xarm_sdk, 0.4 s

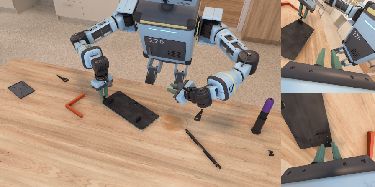R 524 -235 59, -1 1 -100, 91 -41 -1, 22. L 474 124 166, -53 -77 -35, -82 37 43, 20. Base. Camera 1442 256 942, -73 -22 -65, -30 95 1
right.set_servo_cartesian([524.2, -235.2, 58.9, -179.6, -0.2, 65.5])
right.set_gripper_position(174)
left.set_servo_cartesian([474.3, 123.8, 166.3, 128.6, -56.4, -68.3])
left.set_gripper_position(156)
base.move(0.0, 0.0, 0.0)

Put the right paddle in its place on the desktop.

right.set_servo_cartesian([523.2, -232.3, 47.7, -179.5, 0.5, 65.5])
right.set_gripper_position(106)
base.move(0.1, -0.1, 0.0)
